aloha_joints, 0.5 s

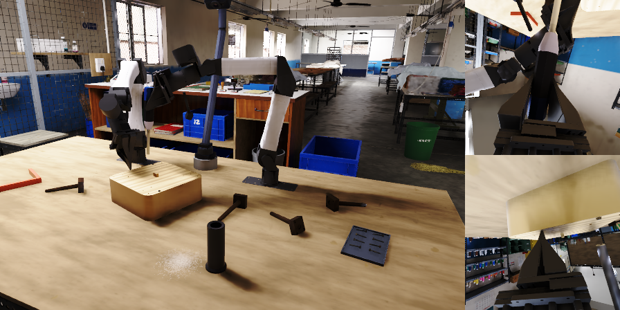R joints 26 -12 131 20 65 -25, 336 -107 853, 36 63 -69, -87 49 0, 0. L joints 67 -11 104 20 104 7, 257 -74 1044, 57 -74 -36, 78 62 -3, 33. Camera 1135 604 1220, -88 -37 -30, -39 92 2
[1.169, -0.200, 1.810, 0.343, 1.814, 0.130, 0.45, 0.450, -0.217, 2.291, 0.350, 1.143, -0.444, 0.00]

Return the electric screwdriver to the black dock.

[1.170, -0.199, 1.786, 0.362, 1.814, 0.130, 0.31, 0.450, -0.217, 2.291, 0.349, 1.143, -0.444, 0.00]
